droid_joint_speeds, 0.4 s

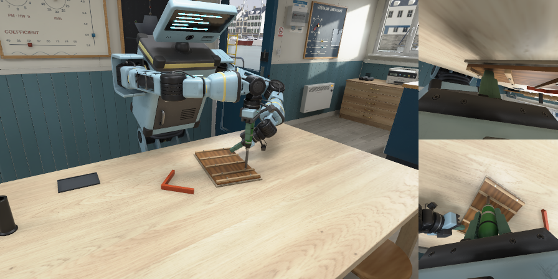R joints 115 -5 -89 66 -91 91 41, 516 87 945, 0 0 -100, 50 -87 0, 30. L joints 92 53 -99 104 -57 67 78, 326 167 790, -55 -55 -63, 71 -70 0, 0. Torso joints 416. Base. Camera 1241 -632 1321, -76 54 -37, 57 82 3

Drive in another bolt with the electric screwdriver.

[0.00, 0.01, 0.00, 0.01, 0.00, 0.00, 0.00, 1.00, 0.00, 0.00, 0.00, 0.00, 0.00, 0.00, 0.00, 1.00, 0.000, 0.000, 0.000, 0.000]
